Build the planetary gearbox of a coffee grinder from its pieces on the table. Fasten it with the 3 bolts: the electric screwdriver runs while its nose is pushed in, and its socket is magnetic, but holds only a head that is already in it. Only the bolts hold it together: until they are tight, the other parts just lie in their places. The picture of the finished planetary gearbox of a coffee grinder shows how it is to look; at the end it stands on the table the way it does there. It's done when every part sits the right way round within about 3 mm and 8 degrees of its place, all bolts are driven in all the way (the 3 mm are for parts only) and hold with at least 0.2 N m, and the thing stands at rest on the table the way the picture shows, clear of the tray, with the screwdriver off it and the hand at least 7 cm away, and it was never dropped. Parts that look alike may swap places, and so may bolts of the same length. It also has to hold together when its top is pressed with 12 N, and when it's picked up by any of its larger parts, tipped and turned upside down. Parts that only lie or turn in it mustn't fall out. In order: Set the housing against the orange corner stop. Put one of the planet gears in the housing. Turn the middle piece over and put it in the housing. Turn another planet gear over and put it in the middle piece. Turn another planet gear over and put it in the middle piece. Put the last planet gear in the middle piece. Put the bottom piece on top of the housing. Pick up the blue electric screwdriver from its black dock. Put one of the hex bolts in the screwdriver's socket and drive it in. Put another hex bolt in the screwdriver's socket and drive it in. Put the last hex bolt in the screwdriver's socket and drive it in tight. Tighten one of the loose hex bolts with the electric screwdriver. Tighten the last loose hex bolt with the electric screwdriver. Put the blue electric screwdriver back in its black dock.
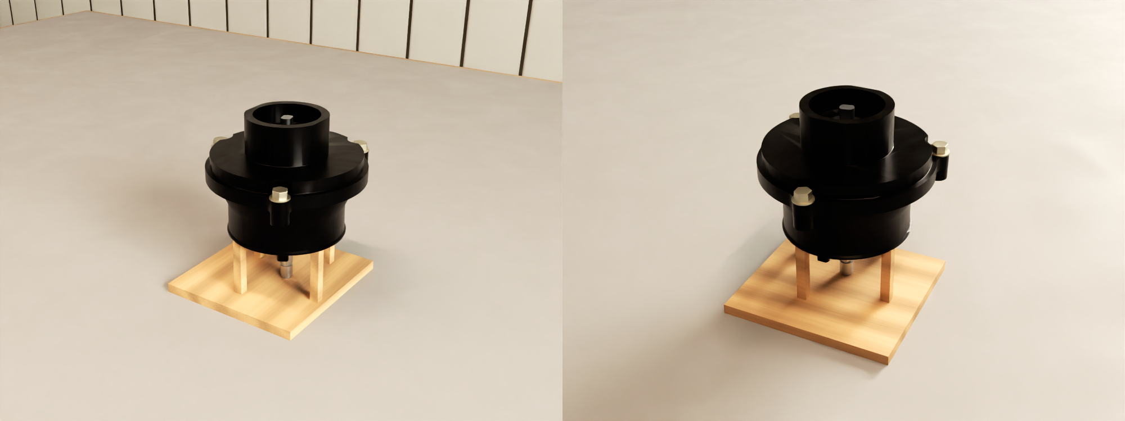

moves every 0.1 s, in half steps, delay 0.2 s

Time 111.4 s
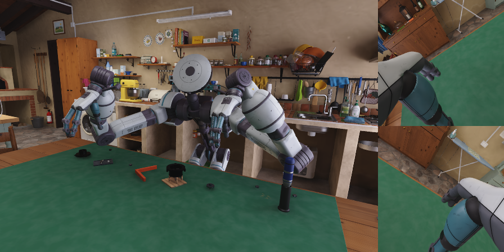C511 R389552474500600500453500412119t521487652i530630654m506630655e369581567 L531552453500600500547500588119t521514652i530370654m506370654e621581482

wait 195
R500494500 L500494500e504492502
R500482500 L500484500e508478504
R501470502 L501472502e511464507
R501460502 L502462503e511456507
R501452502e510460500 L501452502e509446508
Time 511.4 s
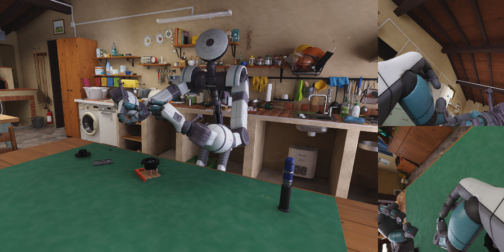C511 R440544508591520465460560430003t524541633i527573636m509556579e406559654 L455532492412500548534571562011t524465633i526419635m508446593e574582568

R519466472503514475500
R514474479502510483500
R507484487501508489500
R505492494
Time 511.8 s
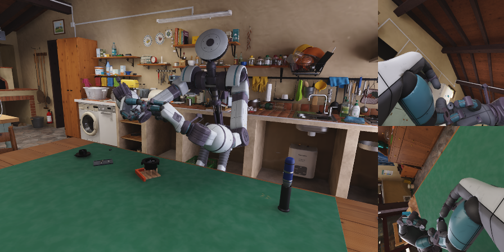C511 R445535500589503455465569437003t524541633i527573636m509556579e410561649 L455533492412500548534571562011t524465633i526419635m508446593e574582569

hold
hold
R500500500
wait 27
L498500501
L494500505
L488500507
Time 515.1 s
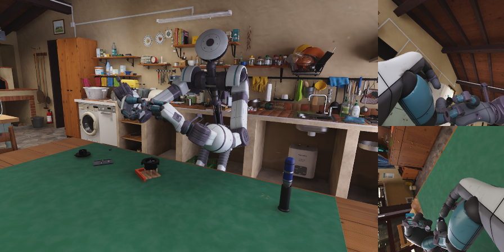C511 R446533499588500452466570438003t524541633i527573636m509556579e412561647 L455532492412500548534571562011t524465633i526419635m508446593e574582569

L479500512
L471500515
L468500517
L471500515
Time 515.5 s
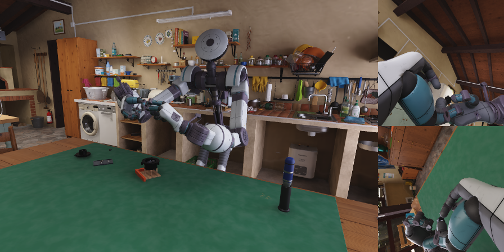C511 R446533499588500452466570438003t524541633i527573636m509556579e412561647 L452532494412500548534571562011t524465633i526419635m508446593e572583569

L477500513
L485500509
L492500506
L497500502
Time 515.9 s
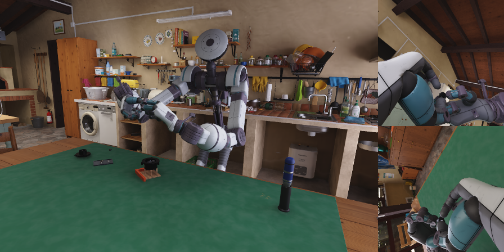C511 R446533499588500452466570438003t524541633i527573636m509556579e412561647 L446532497412500548534571562011t524465633i526419635m508446593e569583571

hold
hold
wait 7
Lt499498500i500502500
Lt500496500i501505500
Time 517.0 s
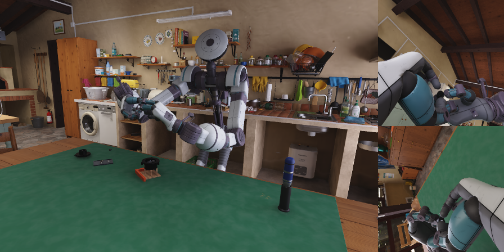C511 R446533499588500452466570438003t524541633i527573636m509556579e412561647 L445532498412500548534571562011t524465633i526419635m508446593e568583571

L499500498t500496500
Li500505500
Lt500498499i500505500
Lt500498499
Lt500497500i500502500
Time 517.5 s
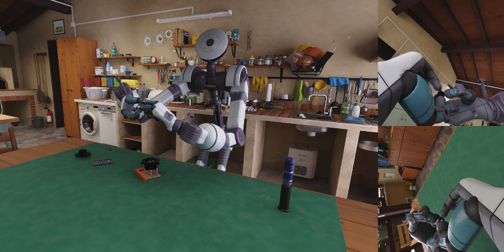C511 R446533499588500452466570438003t524541633i527573636m509556579e412561647 L445532498412500548534571562005t524461634i527425635m508446593e568583571

Lt500500501i500499500
Lt500500499i500502499m500500499
Lt500498498i501504498m500500497
Lm500501496
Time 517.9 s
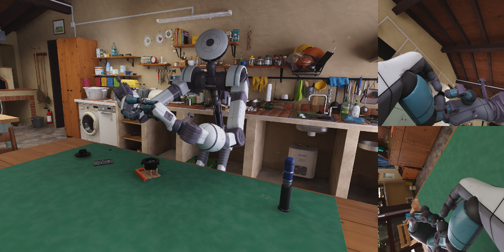C511 R446533499588500452466570438003t524541633i527573636m509556579e412561647 L445532498412500548534571562003t524459634i527426635m508446593e568583571

Lt500497499i501505499m500500496
Lt500496499m500500496
Li501505498m500500496
Lt501495498i501506497m500500496
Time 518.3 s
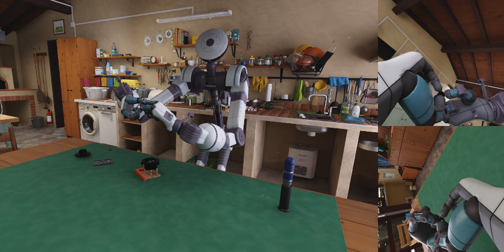C511 R446533499588500452466570438003t524541633i527573636m509556579e412561647 L445532498412500548534571562002t524460633i527427636m509446589e568583571

Lm500500496
Rt502506498 Lm500500496
Lm500500496
hold
